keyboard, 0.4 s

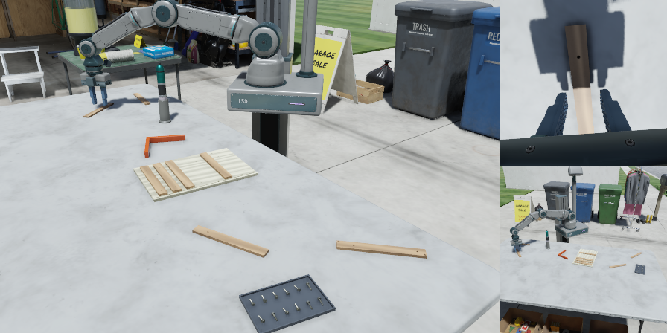R -633 520 1662, 0 100 0, 97 0 -26, 39. Base. Camera 556, 0 44 90, 100 0 0

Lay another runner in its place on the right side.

> a1 f20 w3 x6
